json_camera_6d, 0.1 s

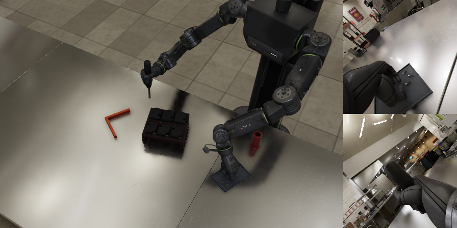R -97 -137 1473, 9 71 -70, -99 -3 -15, 0, tips 30 55 85, 16 30 59, 5 29 59, -7 25 56, -18 25 53. L 236 268 1487, -7 68 73, -57 -63 53, 1, tips 14 -30 90, 15 -50 92, 6 -37 62, -8 -34 55, -18 -33 50. Base. Camera 1326, 0 -65 -76
{"right": {"position": [-0.097, -0.137, 1.473], "rotation": [0.130, -0.706, -0.696, -0.988, -0.031, -0.153], "gripper": 0.000, "thumb": [0.030, 0.055, 0.085], "index": [0.016, 0.030, 0.059], "middle": [0.005, 0.029, 0.059], "ring": [-0.007, 0.025, 0.056], "little": [-0.018, 0.025, 0.053]}, "left": {"position": [0.236, 0.268, 1.487], "rotation": [-0.821, 0.375, -0.430, -0.566, -0.632, 0.530], "gripper": 0.001, "thumb": [0.014, -0.030, 0.090], "index": [0.015, -0.050, 0.092], "middle": [0.006, -0.037, 0.062], "ring": [-0.008, -0.034, 0.055], "little": [-0.018, -0.033, 0.050]}, "base": [0.000, 0.000, 0.000]}

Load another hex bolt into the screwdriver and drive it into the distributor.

{"right": {"position": [-0.096, -0.144, 1.466], "rotation": [0.130, -0.703, -0.700, -0.988, -0.030, -0.153], "gripper": 0.000, "thumb": [0.029, 0.058, 0.083], "index": [0.018, 0.038, 0.046], "middle": [0.004, 0.038, 0.048], "ring": [-0.009, 0.037, 0.043], "little": [-0.019, 0.034, 0.038]}, "left": {"position": [0.236, 0.269, 1.488], "rotation": [-0.821, 0.376, -0.429, -0.566, -0.631, 0.530], "gripper": 0.001, "thumb": [0.014, -0.030, 0.090], "index": [0.015, -0.050, 0.092], "middle": [0.006, -0.037, 0.062], "ring": [-0.008, -0.034, 0.055], "little": [-0.018, -0.033, 0.050]}, "base": [0.000, 0.000, 0.000]}
